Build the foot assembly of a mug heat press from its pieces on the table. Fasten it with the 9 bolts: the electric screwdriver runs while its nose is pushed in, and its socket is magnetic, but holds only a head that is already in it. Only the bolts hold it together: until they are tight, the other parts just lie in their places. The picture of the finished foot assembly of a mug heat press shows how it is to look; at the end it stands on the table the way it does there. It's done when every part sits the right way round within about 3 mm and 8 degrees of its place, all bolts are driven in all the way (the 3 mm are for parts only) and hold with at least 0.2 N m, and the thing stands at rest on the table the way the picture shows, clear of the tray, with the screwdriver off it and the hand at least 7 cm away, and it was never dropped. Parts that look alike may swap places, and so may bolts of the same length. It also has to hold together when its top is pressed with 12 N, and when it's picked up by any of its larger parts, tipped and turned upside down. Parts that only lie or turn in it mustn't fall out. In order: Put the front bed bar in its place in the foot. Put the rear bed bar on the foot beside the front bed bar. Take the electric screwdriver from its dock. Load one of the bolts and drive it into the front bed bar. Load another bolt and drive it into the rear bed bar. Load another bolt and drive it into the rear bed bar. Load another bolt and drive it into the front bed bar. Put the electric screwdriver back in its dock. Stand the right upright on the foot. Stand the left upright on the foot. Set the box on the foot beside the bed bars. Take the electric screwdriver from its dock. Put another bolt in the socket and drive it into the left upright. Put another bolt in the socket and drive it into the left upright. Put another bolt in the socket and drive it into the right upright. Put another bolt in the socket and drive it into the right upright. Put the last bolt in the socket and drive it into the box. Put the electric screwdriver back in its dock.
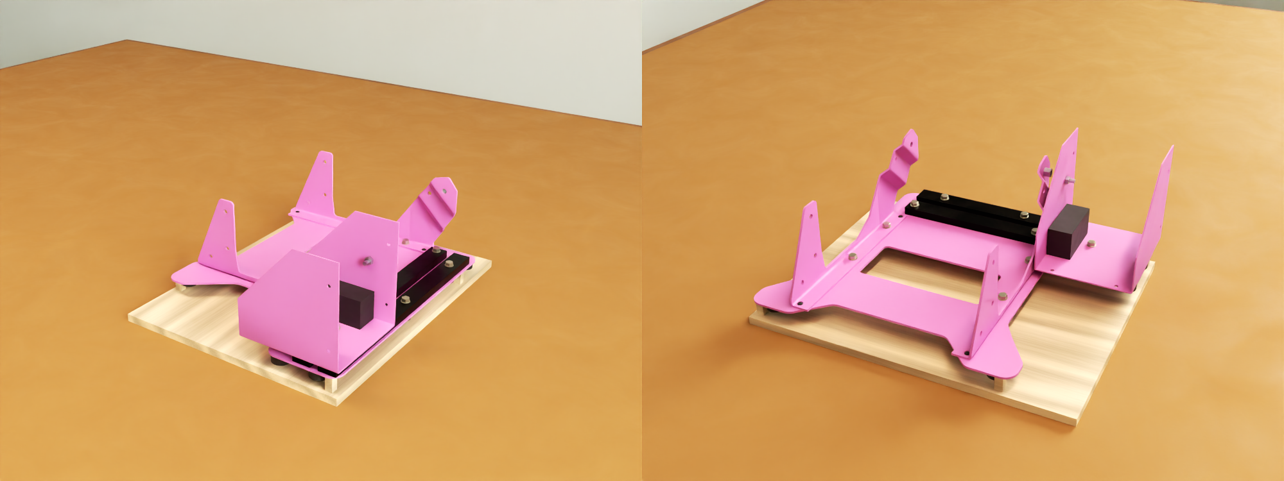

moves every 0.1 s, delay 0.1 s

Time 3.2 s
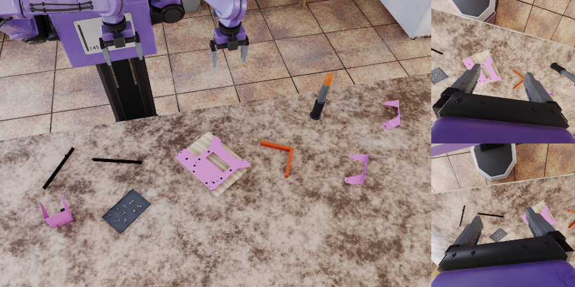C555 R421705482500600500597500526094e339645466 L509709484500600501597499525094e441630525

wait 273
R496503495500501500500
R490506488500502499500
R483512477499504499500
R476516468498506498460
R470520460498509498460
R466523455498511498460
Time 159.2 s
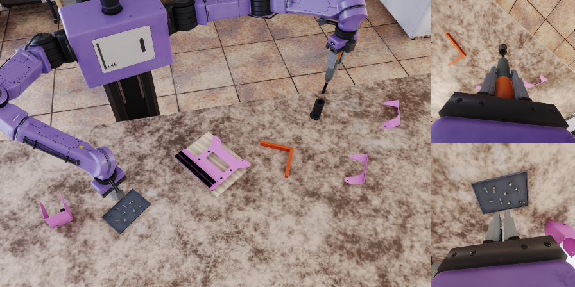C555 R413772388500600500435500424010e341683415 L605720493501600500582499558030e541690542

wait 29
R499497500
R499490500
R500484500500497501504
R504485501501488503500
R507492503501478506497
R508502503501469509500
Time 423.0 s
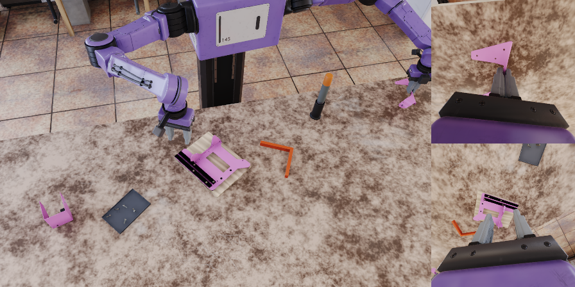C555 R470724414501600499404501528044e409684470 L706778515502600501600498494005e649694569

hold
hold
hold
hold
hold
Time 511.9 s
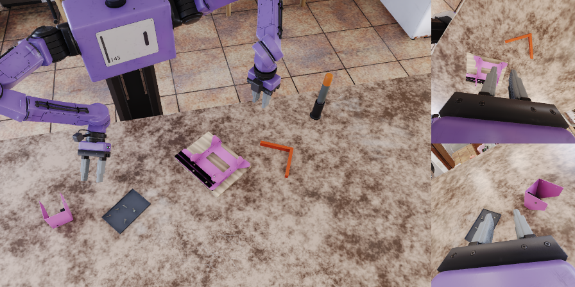C555 R391762396495552415401508510044e335681422 L536723450501600499575499434028e537661534

R457500496489480500500e422509558
R464501497490482500500e453491545
R464501497491483501500
R457501495491482501500
R447501492490482502500
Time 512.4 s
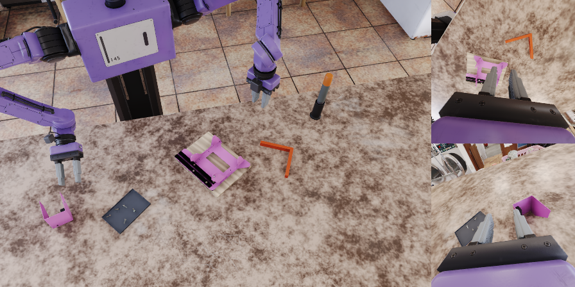C555 R373762394523538410403507478044e308675442 L536723450501600499575499434028e537661534

R440503492490482502500
R440506492491482501500
R447510494493484501500
R458517495494487501500
R471523496496491501500
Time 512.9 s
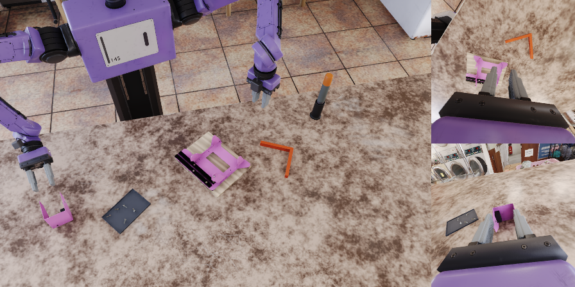C555 R351764390543528414410501456044e310667443 L535723450501600499575499434028e537661534

R483527497
R491524498
R496516500
hold
hold
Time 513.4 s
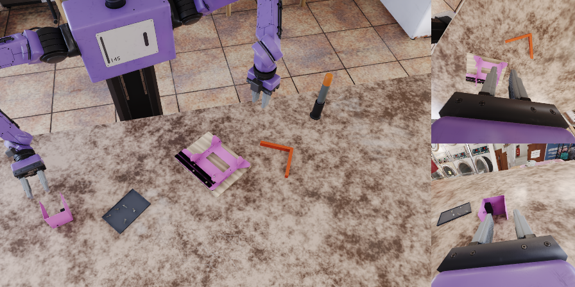C555 R346773390547526416412500452044e306676444 L535723450501600499575499434028e537661534

hold
hold
hold
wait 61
R501503497500500500480
R502510490500501501500
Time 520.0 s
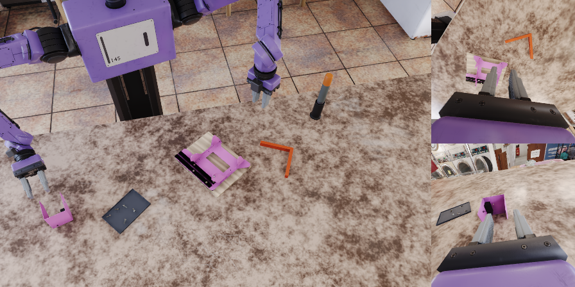C555 R346773390546526415412500452044e306676444 L536723450501600499575499434028e537661534

R504515483
R507517477500502501500
R509515476
R510511478500501501500e489522509
R508507484
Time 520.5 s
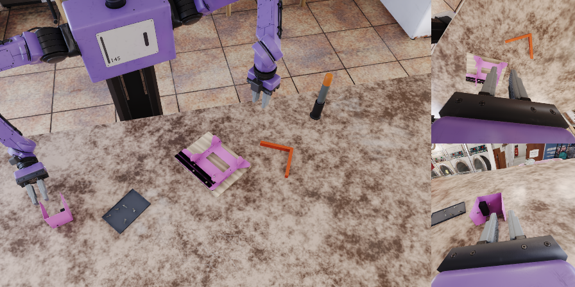C555 R349778382545526415412499453024e302685447 L536723450501600499575499434028e537661534

hold
R502502496
hold
hold
hold
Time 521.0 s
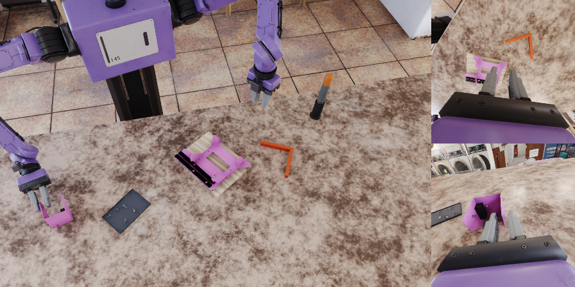C555 R351779379545527415412499453024e300688448 L536723450501600499575499434028e537661534

R500499500501500500476
hold
hold
R500500500
R500496500
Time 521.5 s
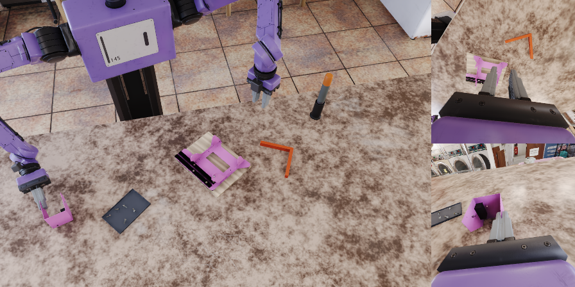C555 R351779379545527415412499453000e301687447 L536723450501600499575499434028e537661534

R499488500
R500478500
R500469500
R501467501
R500469500
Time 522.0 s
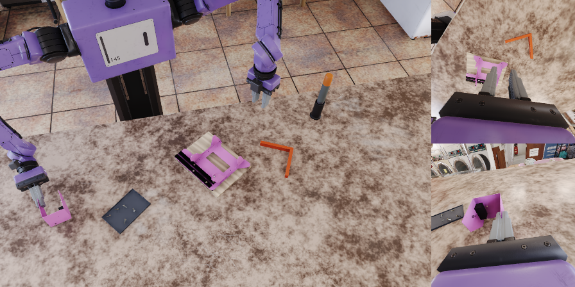C555 R350773379545528415412499453000e306676444 L536723450501600499575499434028e537661534

R500476499
R500485499
hold
hold
hold
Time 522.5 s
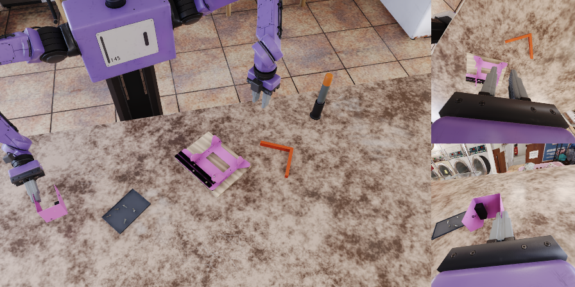C555 R351765379544528415412499453000e310669443 L536723450501600499575499434028e537661534

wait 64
R503497500
R509492499501501499500
R522490497504503499500
R537492495508506498500
R550495493512508498500
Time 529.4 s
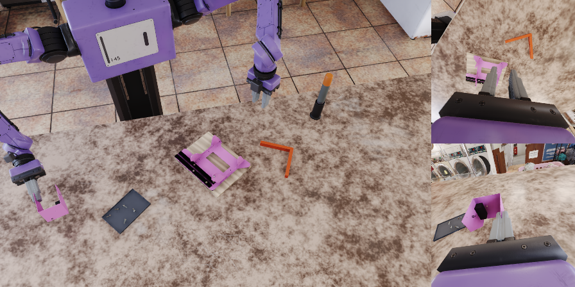C555 R354763378543529415411500455000e312667442 L535723450501600499575499434028e537661534

R559497493516510497500
R564499495520511497500
R567500500522513496500
R568502508524514495500
R568503516526515495500e559478476
